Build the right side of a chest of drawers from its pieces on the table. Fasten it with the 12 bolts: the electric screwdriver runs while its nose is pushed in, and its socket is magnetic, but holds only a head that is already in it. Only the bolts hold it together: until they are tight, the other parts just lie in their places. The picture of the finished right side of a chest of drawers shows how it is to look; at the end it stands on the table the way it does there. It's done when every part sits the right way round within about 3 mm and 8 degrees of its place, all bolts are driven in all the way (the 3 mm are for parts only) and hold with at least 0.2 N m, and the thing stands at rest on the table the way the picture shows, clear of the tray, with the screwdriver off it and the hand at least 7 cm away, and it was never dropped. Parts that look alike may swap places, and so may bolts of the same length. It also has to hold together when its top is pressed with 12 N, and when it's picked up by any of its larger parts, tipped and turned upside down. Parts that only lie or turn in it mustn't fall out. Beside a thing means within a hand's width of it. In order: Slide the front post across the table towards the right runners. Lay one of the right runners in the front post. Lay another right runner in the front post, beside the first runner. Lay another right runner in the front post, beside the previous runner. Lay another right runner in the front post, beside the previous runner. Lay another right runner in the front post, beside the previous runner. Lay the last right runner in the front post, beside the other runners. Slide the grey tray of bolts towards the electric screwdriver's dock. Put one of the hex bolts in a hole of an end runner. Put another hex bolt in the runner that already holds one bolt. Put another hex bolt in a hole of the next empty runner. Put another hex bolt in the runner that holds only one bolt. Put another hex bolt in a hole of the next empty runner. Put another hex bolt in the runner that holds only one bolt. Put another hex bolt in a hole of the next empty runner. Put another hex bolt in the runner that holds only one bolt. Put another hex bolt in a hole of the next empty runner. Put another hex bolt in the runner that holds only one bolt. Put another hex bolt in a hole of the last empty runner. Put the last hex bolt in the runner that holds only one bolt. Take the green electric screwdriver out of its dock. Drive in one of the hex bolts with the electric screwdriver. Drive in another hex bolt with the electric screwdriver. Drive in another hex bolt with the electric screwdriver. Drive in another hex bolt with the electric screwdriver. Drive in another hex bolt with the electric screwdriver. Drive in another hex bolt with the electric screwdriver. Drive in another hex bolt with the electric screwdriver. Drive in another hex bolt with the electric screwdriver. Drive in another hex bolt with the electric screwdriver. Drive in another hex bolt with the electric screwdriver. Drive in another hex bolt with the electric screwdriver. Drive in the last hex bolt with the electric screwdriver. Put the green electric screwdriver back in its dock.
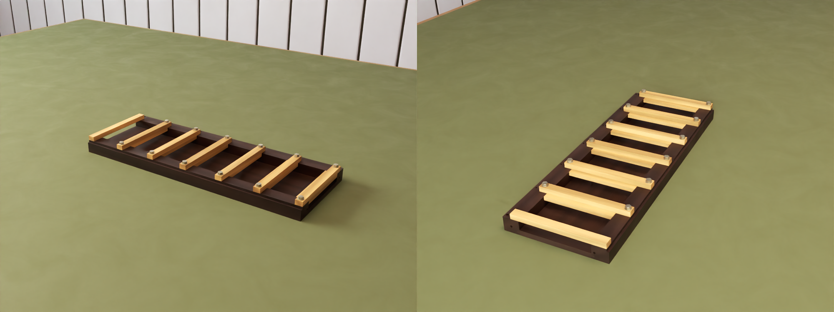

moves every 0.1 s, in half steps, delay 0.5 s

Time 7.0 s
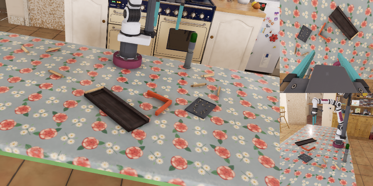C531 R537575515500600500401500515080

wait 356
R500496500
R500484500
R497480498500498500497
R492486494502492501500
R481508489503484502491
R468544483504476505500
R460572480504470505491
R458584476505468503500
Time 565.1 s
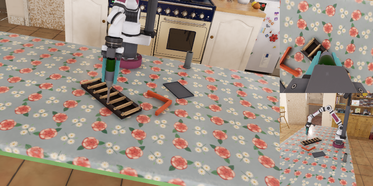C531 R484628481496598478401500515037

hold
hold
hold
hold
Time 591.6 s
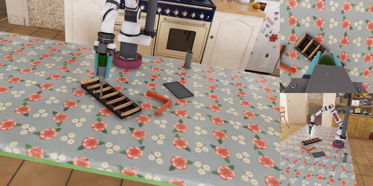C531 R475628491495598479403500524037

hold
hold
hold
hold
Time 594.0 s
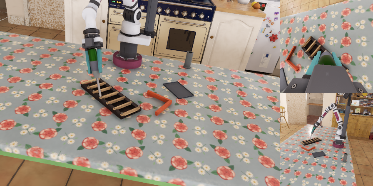C531 R468629500520584449408534518037

R493476496518502505500
R492486494525502510500
R495490494526504515500
R497492493524506519500
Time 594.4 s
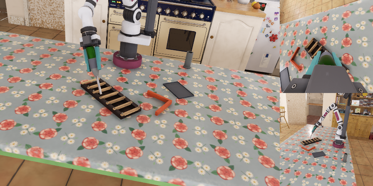C531 R467624501523581447409538517037

R501496496523506520500
R504494498520506523500
R506498499516506523500
R506506499513506521500
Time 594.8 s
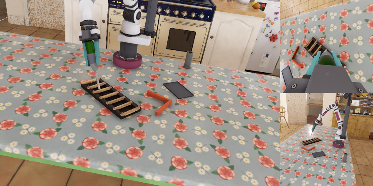C531 R465620500518590460407529523037

R504514501508504513500
R503518499
R500514500
hold
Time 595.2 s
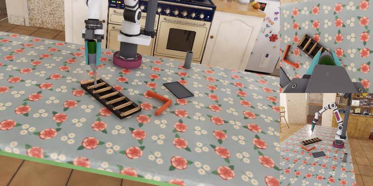C531 R466619499500597474405509531036

hold
hold
hold
hold
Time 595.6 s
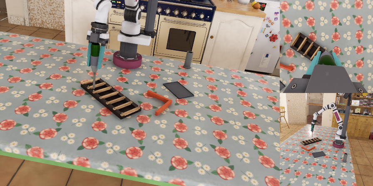C531 R466623498492598479406500533037

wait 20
R501500503
R500502507
R499502509
R499504509
R498506506
R499504502
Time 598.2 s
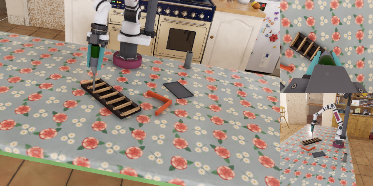C531 R466623499492597479406500533037

R500502500
R499502497
R499502497
R500502500
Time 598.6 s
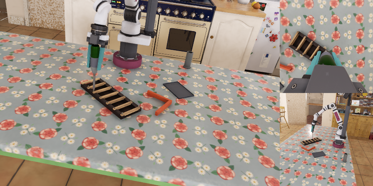C531 R466624500493597479406500533037

hold
R503500499
hold
R504502501
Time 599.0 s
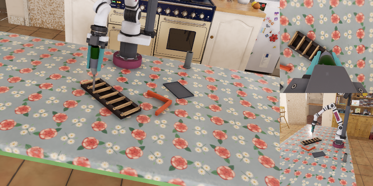C531 R466625500493598479406500533037

hold
R503502499
R501502498
hold
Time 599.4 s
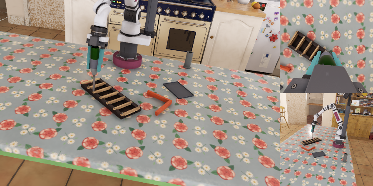C531 R466626500492598479406500533037

R500502500
hold
hold
hold
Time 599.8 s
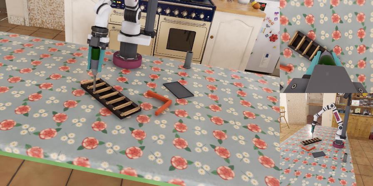C531 R467626500493598479406500533037

hold
hold
hold
hold
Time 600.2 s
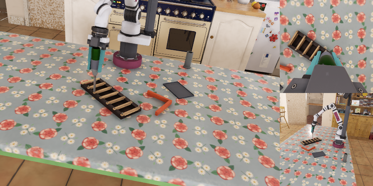C531 R467626500493598479406500533037

hold
hold
hold
hold
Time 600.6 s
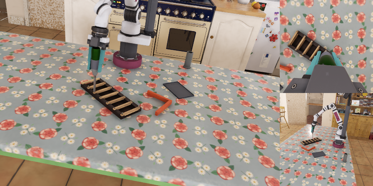C531 R467626500493598479406500533037

R500502500
R500504500
hold
R500504500
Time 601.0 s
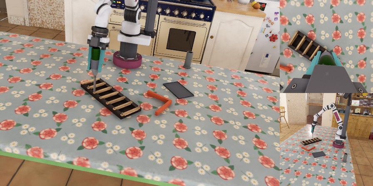C531 R467626500493598479406500533037

R500504500
R500506500
hold
hold
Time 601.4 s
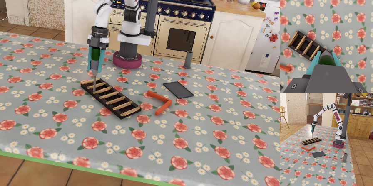C531 R467626500493598479406500533037

R500506500
hold
R500504500
hold
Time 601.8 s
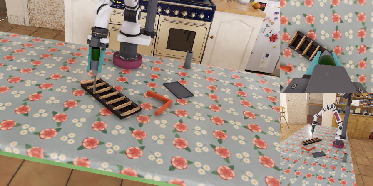C531 R467627500493598479406500533037

hold
hold
hold
hold
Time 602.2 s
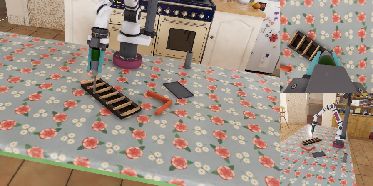C531 R467627500493598479406500533037

hold
hold
hold
hold
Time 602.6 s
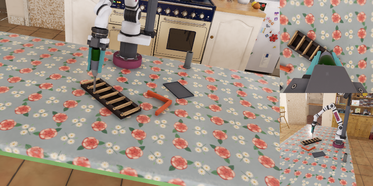C531 R467627500493598479406500533037

hold
hold
hold
hold
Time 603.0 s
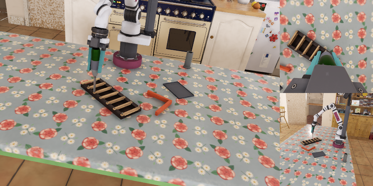C531 R467627500493598479406500533037

hold
hold
hold
hold
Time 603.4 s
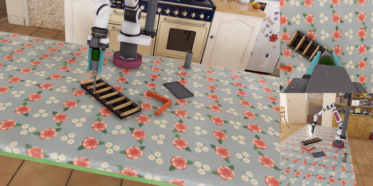C531 R467627500493598479406500533037

hold
R500504500
hold
R500506500
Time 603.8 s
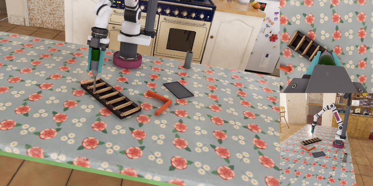C531 R467627500493598479406500533037

hold
hold
hold
hold
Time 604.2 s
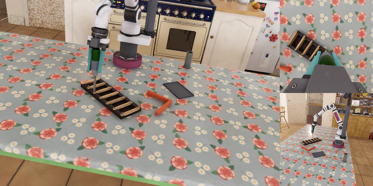C531 R467627500493598479406500533037

R500506500
hold
hold
hold
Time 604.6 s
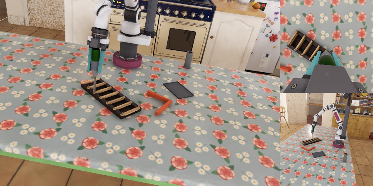C531 R467628500493598479406500533037

hold
R500506500
hold
hold
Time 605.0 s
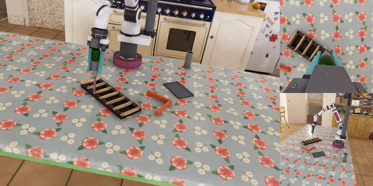C531 R467628500493598479406500533037

hold
hold
R500506500
hold
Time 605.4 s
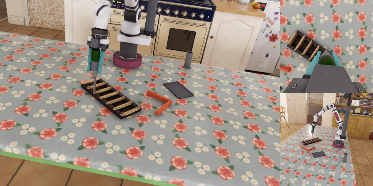C531 R467628500493598479406500533037

hold
hold
R500506500
hold
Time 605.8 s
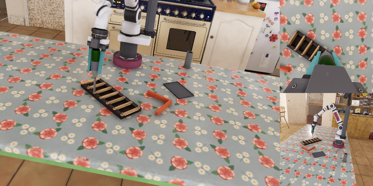C531 R467628500493598479406500533037

hold
R500506500
hold
hold
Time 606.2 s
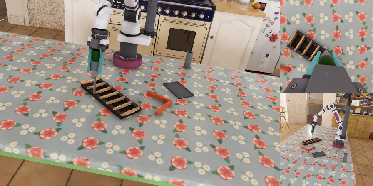C531 R467628500493598479406500533037

hold
hold
hold
hold
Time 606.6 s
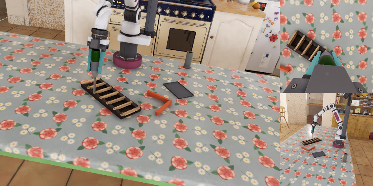C531 R467628500493598479405500532037

hold
hold
hold
hold
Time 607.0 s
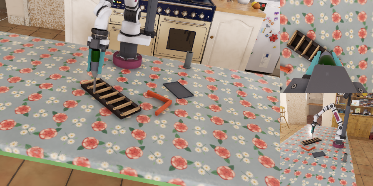C531 R467628500493598479406500533037

hold
hold
hold
hold
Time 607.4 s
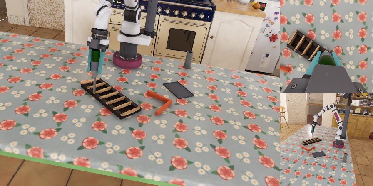C531 R467628500493598479406500533037

hold
hold
hold
hold
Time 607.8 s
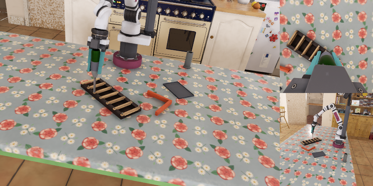C531 R467628500493598479406500533037

hold
hold
hold
hold
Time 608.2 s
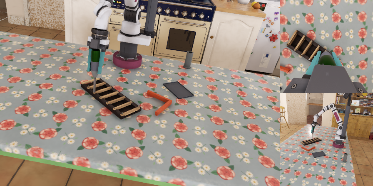C531 R467628500493598479406500533037

hold
hold
hold
hold
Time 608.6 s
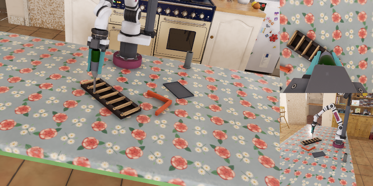C531 R467628500493598479406500533037

hold
hold
hold
hold
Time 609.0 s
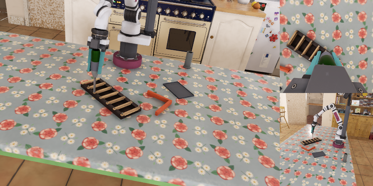C531 R467628500493598479406500533037

hold
hold
hold
hold
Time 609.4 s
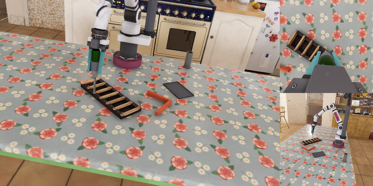C531 R467628500493598479406500533037

hold
hold
hold
hold
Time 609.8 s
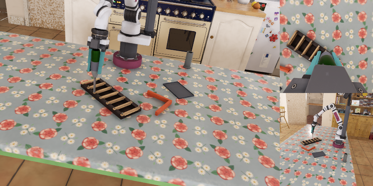C531 R467628500493598479406500533037

hold
R500502500
R500496500
R497494505497500498500
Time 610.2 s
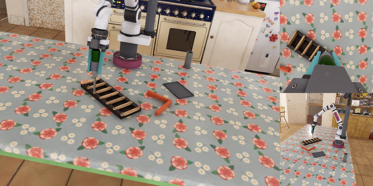C531 R467628500493598479406500533037

R492496509492500494500
R489496512490500490500
R487498515490500490500
R487498515490500490500
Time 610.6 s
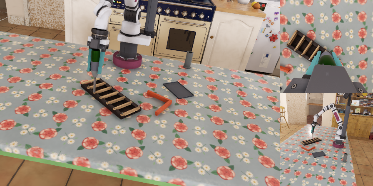C531 R467628500493598479406500533037

R485500514488500489500
R485500514488500489500
R487500515488500489500
R490502515488500489500
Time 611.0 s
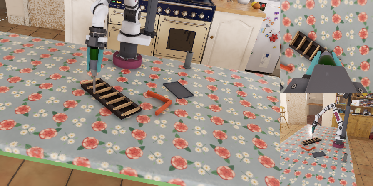C531 R465627502499596472406509533037

R490502515486502488500
R490502515489500488500
R490504515489500488500
R491502513488500489500
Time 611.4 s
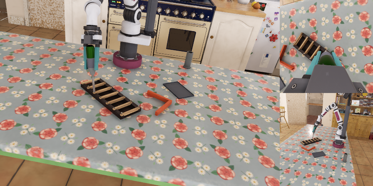C531 R462628505507592462407520531037

R492498512490500490500
R494486505493500493500
R496474502
R497466501503500499500
